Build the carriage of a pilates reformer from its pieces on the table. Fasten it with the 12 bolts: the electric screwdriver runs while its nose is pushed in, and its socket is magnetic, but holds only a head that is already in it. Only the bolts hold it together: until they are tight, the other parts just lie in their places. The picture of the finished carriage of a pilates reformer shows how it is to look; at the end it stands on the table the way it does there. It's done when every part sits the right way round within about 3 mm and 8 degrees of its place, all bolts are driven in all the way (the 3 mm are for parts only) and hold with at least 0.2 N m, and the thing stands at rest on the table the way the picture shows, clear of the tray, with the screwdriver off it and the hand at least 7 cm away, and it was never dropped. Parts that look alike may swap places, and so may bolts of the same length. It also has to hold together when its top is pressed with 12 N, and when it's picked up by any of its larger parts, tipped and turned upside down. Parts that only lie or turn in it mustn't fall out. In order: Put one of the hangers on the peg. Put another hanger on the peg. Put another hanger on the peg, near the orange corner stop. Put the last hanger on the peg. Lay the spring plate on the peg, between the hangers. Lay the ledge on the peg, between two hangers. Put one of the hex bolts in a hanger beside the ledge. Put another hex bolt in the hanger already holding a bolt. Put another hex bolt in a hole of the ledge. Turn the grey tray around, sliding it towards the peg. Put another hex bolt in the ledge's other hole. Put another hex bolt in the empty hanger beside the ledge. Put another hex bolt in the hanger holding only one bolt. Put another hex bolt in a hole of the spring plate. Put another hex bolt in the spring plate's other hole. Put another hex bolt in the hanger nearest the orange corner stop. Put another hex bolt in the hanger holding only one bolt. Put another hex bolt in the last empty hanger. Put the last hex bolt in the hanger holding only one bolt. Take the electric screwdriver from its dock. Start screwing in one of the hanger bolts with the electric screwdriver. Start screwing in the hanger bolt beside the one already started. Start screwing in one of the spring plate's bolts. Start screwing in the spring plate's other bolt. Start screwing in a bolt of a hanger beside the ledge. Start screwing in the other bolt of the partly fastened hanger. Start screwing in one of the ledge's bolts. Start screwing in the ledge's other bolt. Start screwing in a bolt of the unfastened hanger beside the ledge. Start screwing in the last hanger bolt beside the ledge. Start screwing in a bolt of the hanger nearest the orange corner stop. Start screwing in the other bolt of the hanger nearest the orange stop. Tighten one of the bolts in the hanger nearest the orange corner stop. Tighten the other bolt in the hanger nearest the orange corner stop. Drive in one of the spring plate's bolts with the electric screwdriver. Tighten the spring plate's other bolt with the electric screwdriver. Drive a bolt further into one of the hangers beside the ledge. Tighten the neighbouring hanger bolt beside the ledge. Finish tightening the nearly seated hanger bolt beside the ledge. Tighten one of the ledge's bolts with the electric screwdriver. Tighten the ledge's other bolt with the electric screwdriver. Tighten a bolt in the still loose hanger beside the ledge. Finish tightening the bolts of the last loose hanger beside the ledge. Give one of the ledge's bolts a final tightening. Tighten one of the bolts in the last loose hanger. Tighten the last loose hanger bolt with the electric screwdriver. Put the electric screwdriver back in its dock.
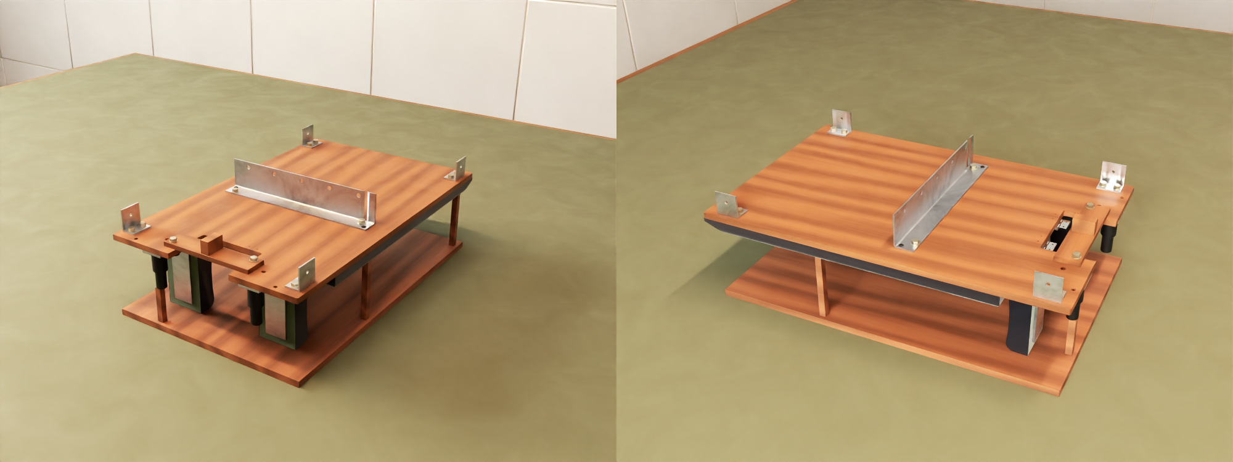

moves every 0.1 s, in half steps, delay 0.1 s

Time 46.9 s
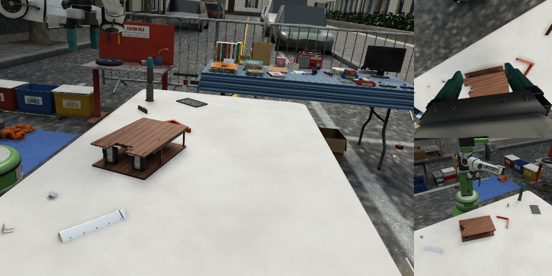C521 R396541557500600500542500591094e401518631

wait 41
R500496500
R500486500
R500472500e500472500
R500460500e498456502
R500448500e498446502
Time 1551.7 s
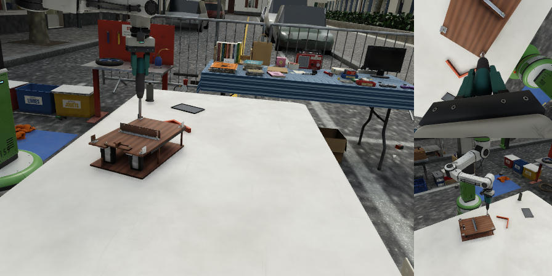C521 R443560562499600500410500456032e376496514

R498494502500488500500
R498494502500536500500
R498496500500568500500
R500500500500552500500
R500502500500512500500
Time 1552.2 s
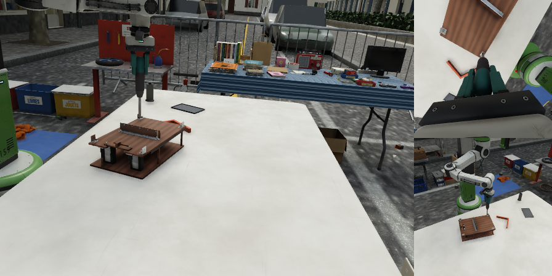C521 R443560562499600500404500471032e376496514

R500500498500464500500
R500498498500432500500
R502498500500448500500e502492498
hold
hold
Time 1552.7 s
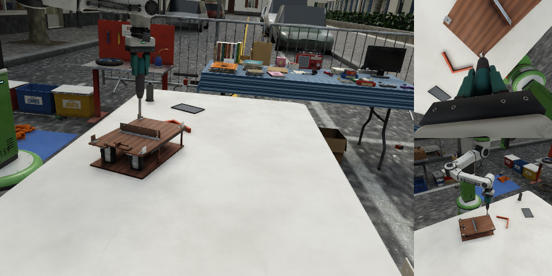C521 R443561562499600500418499443032e377494514

hold
hold
hold
hold
hold
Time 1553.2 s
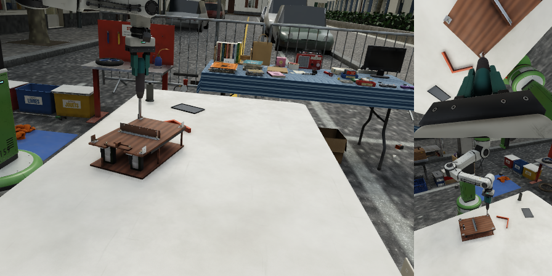C521 R443561562499600500418500443032e377495514

hold
R500500500
hold
hold
hold
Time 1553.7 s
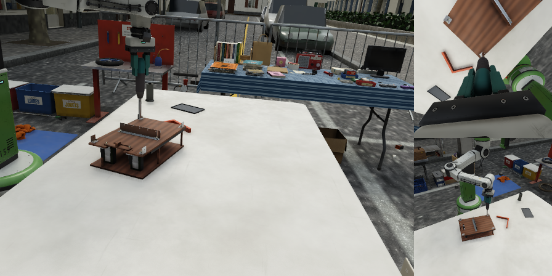C521 R443561562499600500418499443032e377495514

hold
hold
hold
hold
R498500500
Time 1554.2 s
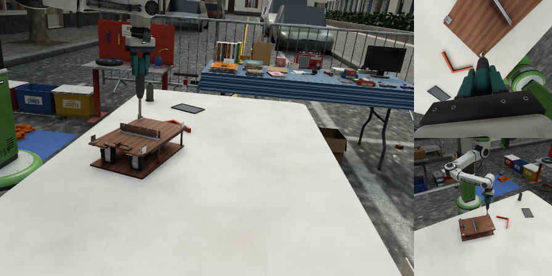C521 R443561562499600500418499443032e377495514

hold
R498500498
R500500498
hold
R502500500
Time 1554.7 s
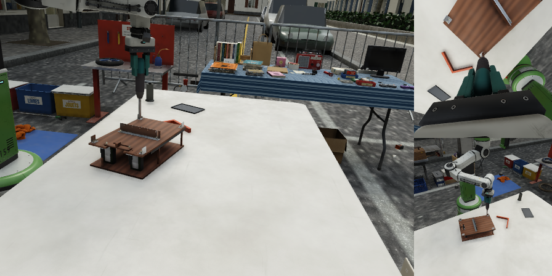C521 R443561562499600501418500443032e376495514

R502500502
hold
R499500504
R498500502
R496498501
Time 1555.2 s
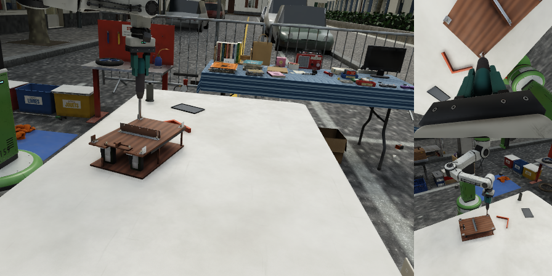C521 R443561562499600500418499443032e377495514

hold
hold
hold
hold
hold
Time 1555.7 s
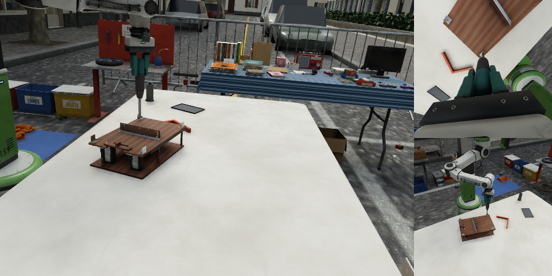C521 R443561562500600500418500443032e377495514

hold
hold
hold
hold
hold
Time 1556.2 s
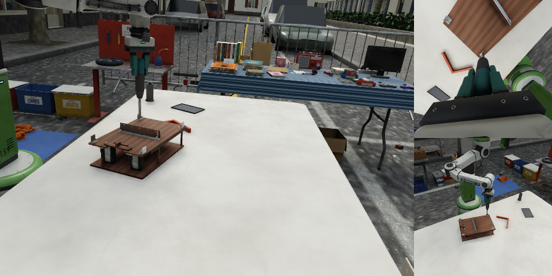C521 R443561562500600500418500443032e377495514

R500500500
R502500498
R504500499
hold
R502500500500500498500
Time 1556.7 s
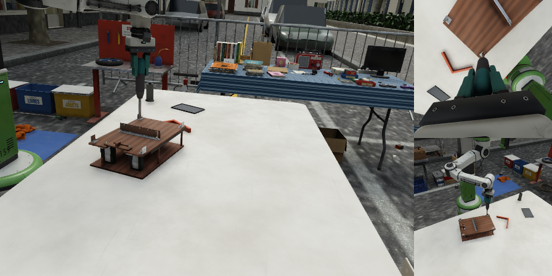C521 R443561562499600500418499443032e377495514

hold
hold
hold
hold
R500500500
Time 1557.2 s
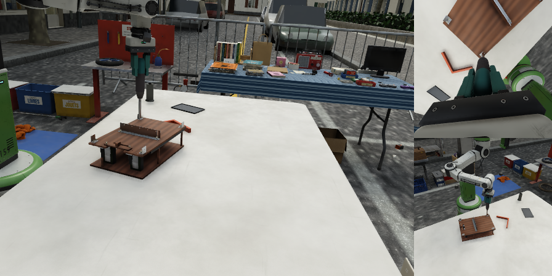C521 R443561562499600500418499443032e377495514

R498500500
hold
R498506500
R498510500
hold
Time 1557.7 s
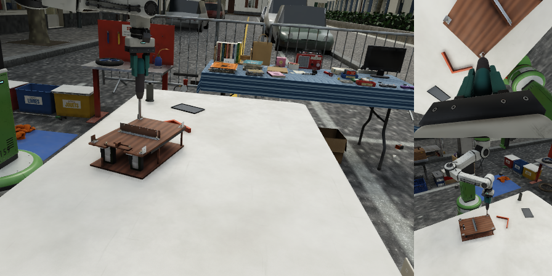C521 R443561562500600500418500443032e377495514

hold
hold
hold
R500498500
R500494500
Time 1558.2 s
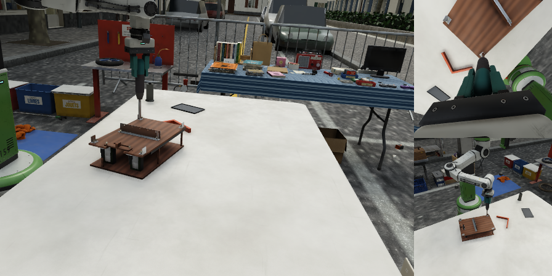C521 R443561562500600500418500443032e376495514

R498496502
R498500502
R498506502
R500512500
hold
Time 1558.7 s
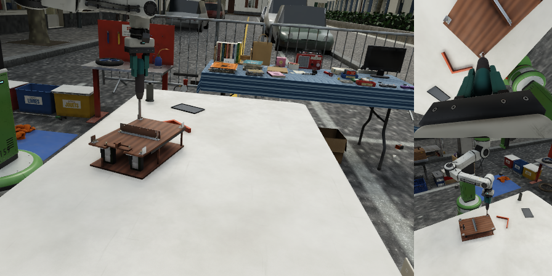C521 R443562562500600500418500443032e376495514

hold
hold
hold
R500498502
R500492502
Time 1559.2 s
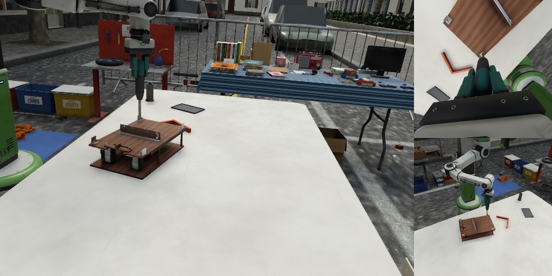C521 R443562562500600500418500443032e376495514

hold
R500498502
R500504502
R500510502
hold
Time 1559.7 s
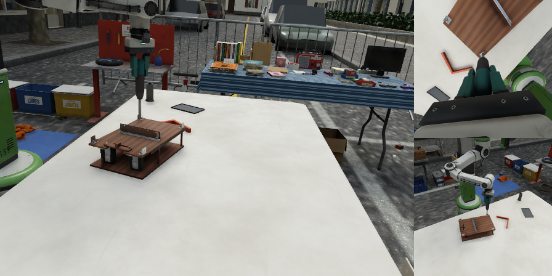C521 R443562562500600499418500443032e377495514

hold
hold
hold
R498498500
R498494500
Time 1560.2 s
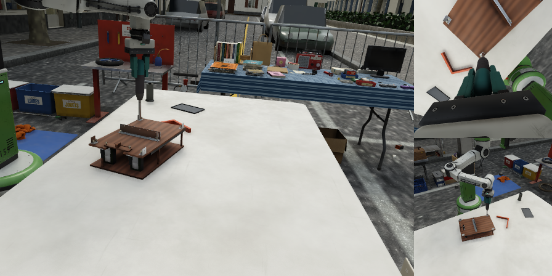C521 R443562562500600499418500443032e377495514

R500494500
R500496502
hold
hold
hold
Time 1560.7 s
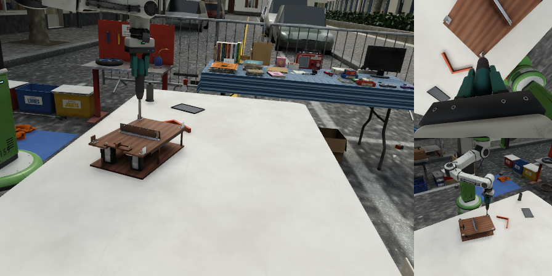C521 R443561562500600499418500443032e376495514

hold
hold
hold
hold
hold
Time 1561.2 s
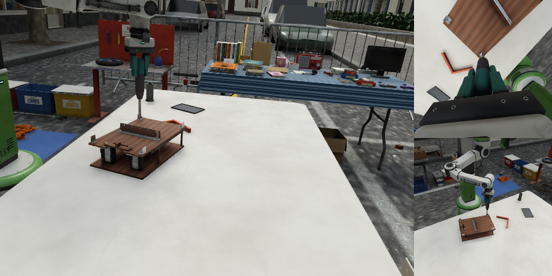C521 R443561562500600499418500443032e376495514

hold
hold
hold
hold
hold
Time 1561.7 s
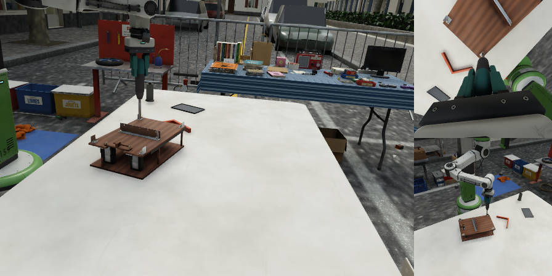C521 R443561562500600499418500443032e376495514

hold
hold
hold
hold
hold
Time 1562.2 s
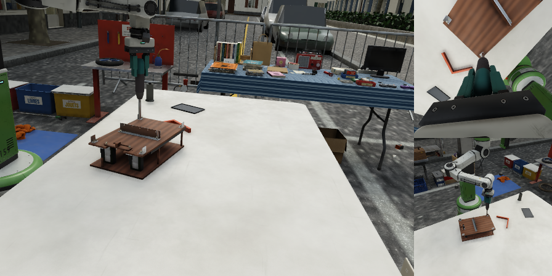C521 R443561562500600499418500443032e376495514

hold
hold
hold
hold
hold
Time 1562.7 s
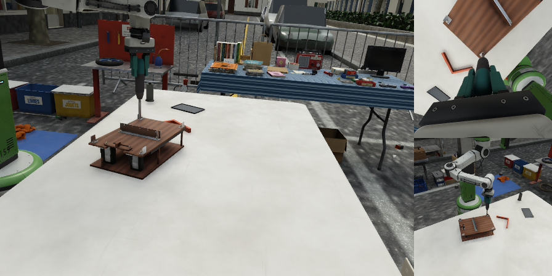C521 R443561562500600499418500443032e376495514

hold
hold
hold
hold
hold
